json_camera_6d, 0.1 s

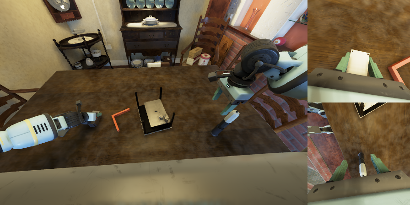R 280 10 436, 0 64 77, -5 -76 64, 71. L -406 81 718, 2 -3 100, 100 2 -2, 50. Base. Camera 633, 0 -64 -77
{"right": {"position": [0.280, 0.010, 0.436], "rotation": [-0.999, 0.040, -0.034, -0.053, -0.764, 0.643], "gripper": 0.071}, "left": {"position": [-0.406, 0.081, 0.718], "rotation": [0.024, -0.999, -0.035, 0.999, 0.025, -0.021], "gripper": 0.050}, "base": [0.000, 0.000, 0.000]}

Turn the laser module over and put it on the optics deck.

{"right": {"position": [0.280, 0.010, 0.436], "rotation": [-0.999, 0.041, -0.034, -0.053, -0.764, 0.643], "gripper": 0.071}, "left": {"position": [-0.406, 0.078, 0.715], "rotation": [0.023, -0.999, -0.035, 1.000, 0.024, -0.019], "gripper": 0.040}, "base": [0.000, 0.000, 0.000]}
